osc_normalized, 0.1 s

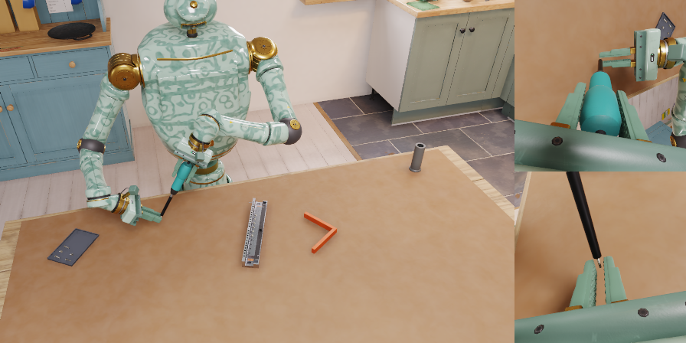R 365 -215 60, 0 79 -61, 100 0 0, 11. L 363 -115 213, 0 -50 -87, -35 -81 46, 37. Base. Camera 1577 -175 1108, -78 20 -60, 26 97 -1

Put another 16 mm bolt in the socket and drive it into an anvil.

[-0.004, -0.022, 0.014, 0.000, 0.000, 0.000, 0.70, 0.003, 0.017, 0.023, 0.000, 0.000, 0.000, 0.51, 0.000, 0.000, 0.000]
